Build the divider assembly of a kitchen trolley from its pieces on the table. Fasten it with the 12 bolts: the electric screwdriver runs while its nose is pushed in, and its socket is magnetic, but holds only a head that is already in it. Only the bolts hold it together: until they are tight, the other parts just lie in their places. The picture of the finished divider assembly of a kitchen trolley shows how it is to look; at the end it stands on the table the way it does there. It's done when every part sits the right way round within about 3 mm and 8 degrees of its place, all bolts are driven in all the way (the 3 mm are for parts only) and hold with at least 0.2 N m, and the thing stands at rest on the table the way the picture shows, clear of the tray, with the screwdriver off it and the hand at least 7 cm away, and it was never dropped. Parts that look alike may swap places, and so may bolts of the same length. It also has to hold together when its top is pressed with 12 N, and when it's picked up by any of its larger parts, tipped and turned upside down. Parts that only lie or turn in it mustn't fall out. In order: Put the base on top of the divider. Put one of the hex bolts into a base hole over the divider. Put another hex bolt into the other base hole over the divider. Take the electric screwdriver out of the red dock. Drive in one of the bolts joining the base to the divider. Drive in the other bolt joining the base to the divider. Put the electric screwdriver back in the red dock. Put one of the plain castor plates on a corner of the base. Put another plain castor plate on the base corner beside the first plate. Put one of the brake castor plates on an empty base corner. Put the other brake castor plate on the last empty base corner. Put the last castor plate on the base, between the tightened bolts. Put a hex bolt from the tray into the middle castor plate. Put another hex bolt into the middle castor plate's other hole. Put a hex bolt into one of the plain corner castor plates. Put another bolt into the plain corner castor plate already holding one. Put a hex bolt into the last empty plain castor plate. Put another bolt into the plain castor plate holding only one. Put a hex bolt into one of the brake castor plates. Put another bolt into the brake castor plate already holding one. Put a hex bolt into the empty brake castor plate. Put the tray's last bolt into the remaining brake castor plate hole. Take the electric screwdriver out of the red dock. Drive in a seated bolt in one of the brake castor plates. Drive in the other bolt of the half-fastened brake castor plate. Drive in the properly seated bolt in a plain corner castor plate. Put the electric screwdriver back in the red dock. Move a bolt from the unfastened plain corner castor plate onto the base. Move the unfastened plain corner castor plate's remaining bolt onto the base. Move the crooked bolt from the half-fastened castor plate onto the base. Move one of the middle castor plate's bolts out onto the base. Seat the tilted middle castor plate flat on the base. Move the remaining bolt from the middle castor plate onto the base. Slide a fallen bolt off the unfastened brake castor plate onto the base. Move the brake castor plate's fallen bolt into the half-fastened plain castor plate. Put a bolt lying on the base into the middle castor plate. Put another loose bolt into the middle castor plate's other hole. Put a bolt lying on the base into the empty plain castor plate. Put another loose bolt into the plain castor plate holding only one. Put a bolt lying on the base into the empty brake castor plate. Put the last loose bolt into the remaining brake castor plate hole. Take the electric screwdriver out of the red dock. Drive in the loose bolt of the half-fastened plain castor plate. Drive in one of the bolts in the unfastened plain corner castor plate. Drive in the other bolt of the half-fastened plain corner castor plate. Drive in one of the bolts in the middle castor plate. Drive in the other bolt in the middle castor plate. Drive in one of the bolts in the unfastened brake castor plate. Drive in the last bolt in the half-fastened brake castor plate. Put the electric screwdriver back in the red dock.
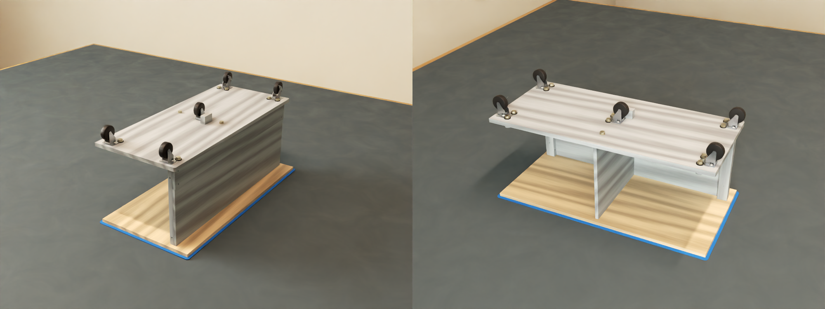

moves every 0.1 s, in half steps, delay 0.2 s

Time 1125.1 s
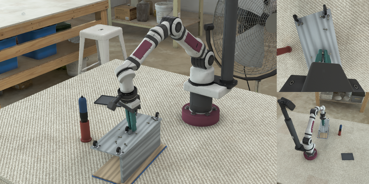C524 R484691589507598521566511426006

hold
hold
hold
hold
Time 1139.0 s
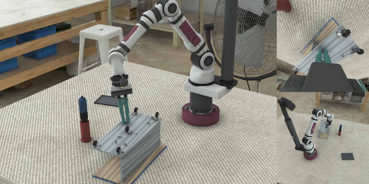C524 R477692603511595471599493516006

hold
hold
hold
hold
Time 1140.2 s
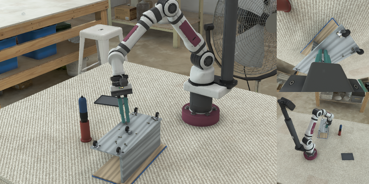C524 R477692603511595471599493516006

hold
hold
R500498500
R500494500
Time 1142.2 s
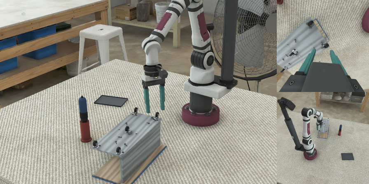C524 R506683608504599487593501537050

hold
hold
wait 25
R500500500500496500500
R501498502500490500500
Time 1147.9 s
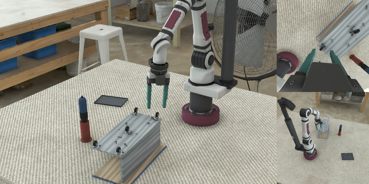C524 R507681611492600499404492474050

R497500499508434502500
R497502499508434502500
R496504498508434502500
R495504496506434503500
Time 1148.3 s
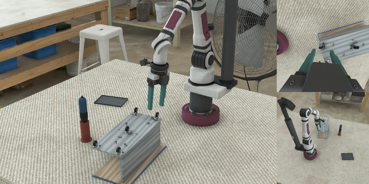C524 R506681611490599501427493432050

R496504493506434503500
R496506493505432501500
R496508493505436501500
R498508492504444502500
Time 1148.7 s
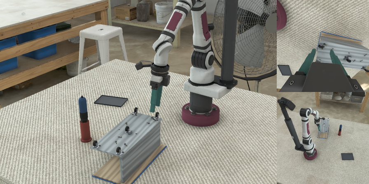C524 R506682610487599501469497405050

R499506494502454503500
R500504496501470502500
R499502498501482502500
hold
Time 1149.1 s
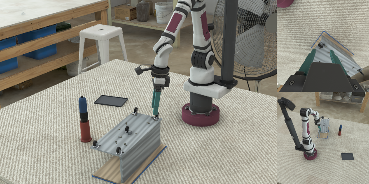C524 R505683609486599498507499400050

hold
hold
hold
hold
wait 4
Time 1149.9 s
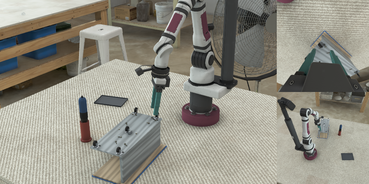C524 R505683608485599498512500401050

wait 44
R500500500500500500497
R500498500501504497500
R500498500502512496497
R500498500505524497497
R500498500509538495497
R500494500512552493497
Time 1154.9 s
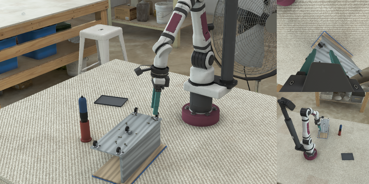C524 R505683609487599500506501400044

R502494499515562494497
R502494499516564495497
R502494499519566496497
R502496499521566500497
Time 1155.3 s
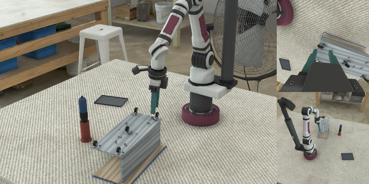C524 R505682608494599513467510406038

R501498497522564501497
R501500497523564503497
R500500496523564503497
R501500495524564505497
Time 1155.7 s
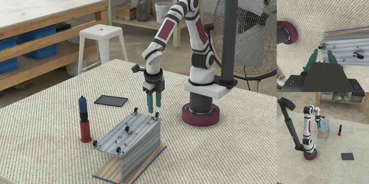C524 R506681608504596528427522435032

R500502493526562506497
R501504490526562506497
R500504488526562506497
R501504490527562507497
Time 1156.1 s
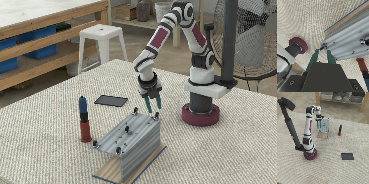C524 R505681606517590541406527480026

R499508491529562506497
R497510495530560508497
R497514499533558509500
R498516504532552507500
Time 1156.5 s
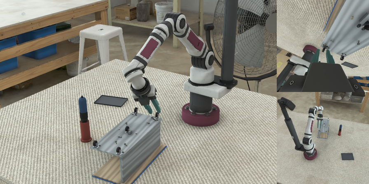C524 R505682604533582547407520529020

R496516505529544506500
R498512504524532505500
R498510504516522504500
R499506503508512502500
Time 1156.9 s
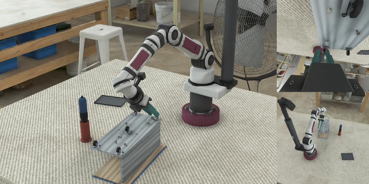C524 R505686605546573551423504563020

R500502500
hold
hold
hold
hold
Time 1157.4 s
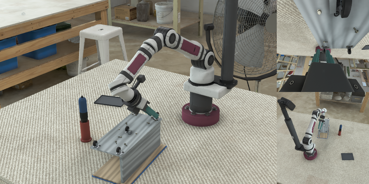C524 R504687606549571551428500569020

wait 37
R501504502
R504508502500500500494
R506512503
R509516504500500500494
R506518503
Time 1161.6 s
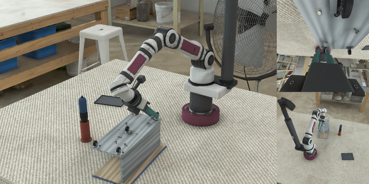C524 R505687606549571551428500569018

R504514502
R503510501
hold
R500502500
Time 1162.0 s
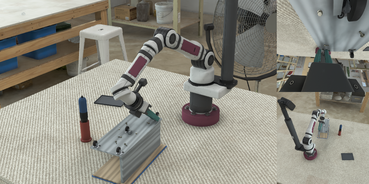C524 R506691607549571551428500569012

R498500501498498501496
hold
R500500500500500500497
R500500500500500500497
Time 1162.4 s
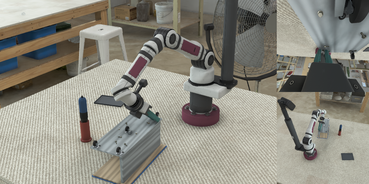C524 R506691607548571551427500569011

R500500500500500500500
hold
R500500500500500500504
hold
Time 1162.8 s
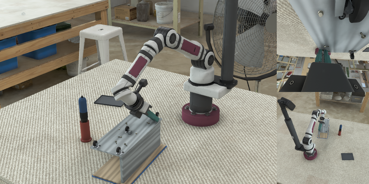C524 R506691607548571551427500569007

hold
hold
hold
hold
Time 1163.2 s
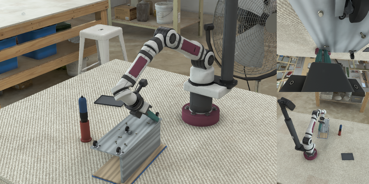C524 R506691607548571551427500569006

hold
hold
hold
hold
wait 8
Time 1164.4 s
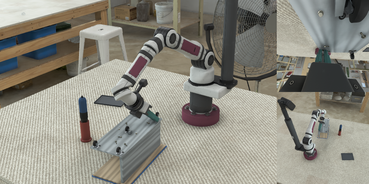C524 R506691607548571551427500569006

hold
R500498500
R500494500
R500488500
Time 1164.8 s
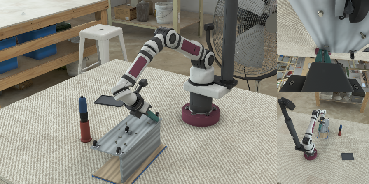C524 R506691607548571551427500569006

R498486501500494500500
R492488502500480500500
R486490504500466500500
R475494505500448500500
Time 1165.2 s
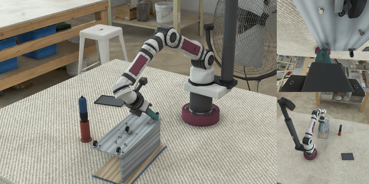C524 R506689607547571552426500567006

R470498504501434502500
R466500501501428502500
R463500500500424500500
R462498499500424500500
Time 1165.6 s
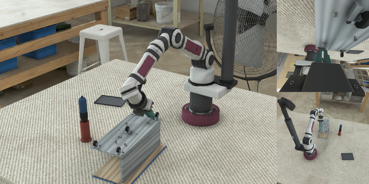C524 R501688607526571565407500538006

R463498496501426502500
R466500494501432502500
R473504493500440500500
R483508494499458498500
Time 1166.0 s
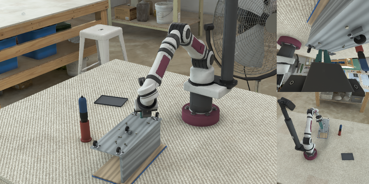C524 R493688607489571570401500484006

R491510496499476498500
R496512498500490500500
R499512498
R500508500
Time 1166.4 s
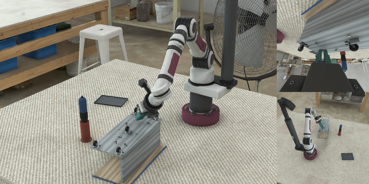C524 R489689606467571562412501453006

R500504500
hold
hold
hold
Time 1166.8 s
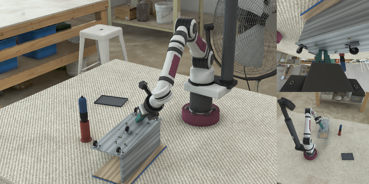C524 R489691605466571562412500452006

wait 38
R500500500498500501514
R500500500498500501507
hold
hold
hold
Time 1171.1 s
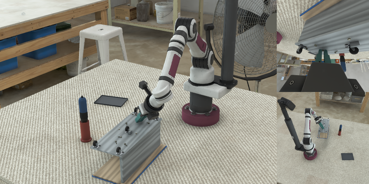C524 R489691605466571562412500452007

R500498500
R501492502
R501486502500502500500
R502482503497506499507
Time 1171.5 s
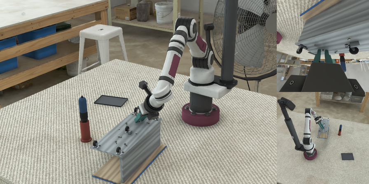C524 R489691605466571562412500452013

R505480509490518499500
R510482513486530499500
R513484515480542498500
R517486518476552498500
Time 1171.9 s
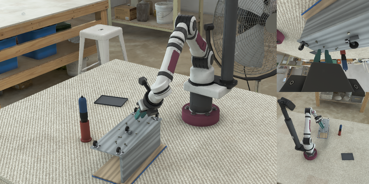C524 R490688606470573561409499458017

R520486519473560497500
R519488517475562496500
R518490515478564494500
R517490513480564493500
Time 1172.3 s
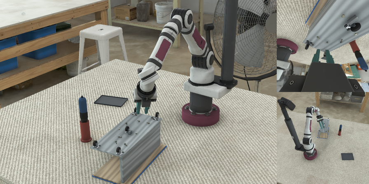C524 R493684610493584554400496493020

R518490511482566489500
R517492509484566488500
R516494507486566487500
R515496505489564485500
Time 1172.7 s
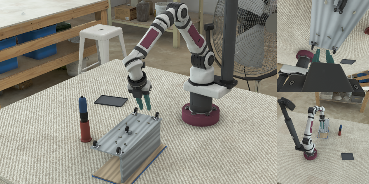C524 R497682613520591537408504540020

R512498505493564483500
R511500503493564481500
R510502501494564478500
R509502499495564475500
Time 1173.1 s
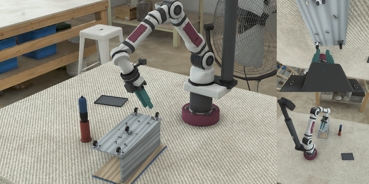C524 R500681614542590514438516577020

R506504499497562471500
R503504498497560471500
R501504497498560469500
R501506497499560466500
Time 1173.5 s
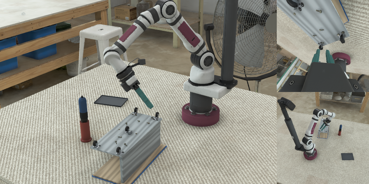C524 R502682615558581488483526595020

R501508497498556464500
R500508496499554462500
R501508497499554459500
R501508497500552461500
